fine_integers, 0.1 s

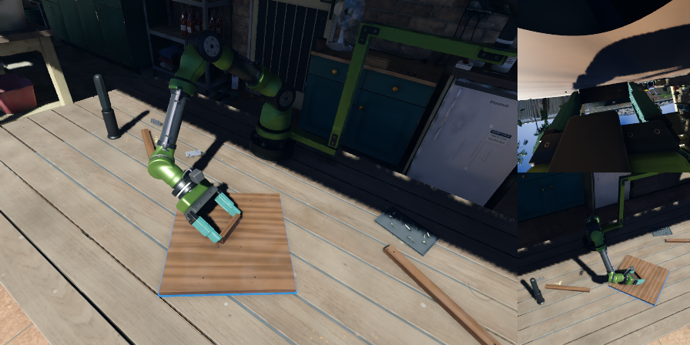R 418 122 33, -12 84 -53, -99 -15 0, 84. Camera 792 431 593, -67 -40 -62, -57 82 8
41783,12159,3321,-17419,14998,9675,8420

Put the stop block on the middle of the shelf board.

41782,12159,3621,-17421,15002,9666,7833
